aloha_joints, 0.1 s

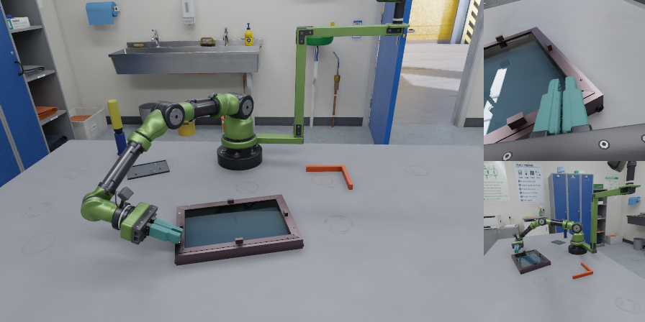R joints 31 75 1 51 19 123 6, 516 -80 54, 10 96 -27, 99 -10 0, 6. Camera 1145 189 581, -88 -14 -45, -14 99 -4
[0.540, 1.301, 0.024, 0.897, 0.331, 2.144, 0.106, 0.06]

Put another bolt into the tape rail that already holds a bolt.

[0.541, 1.304, 0.024, 0.896, 0.332, 2.142, 0.105, 0.00]
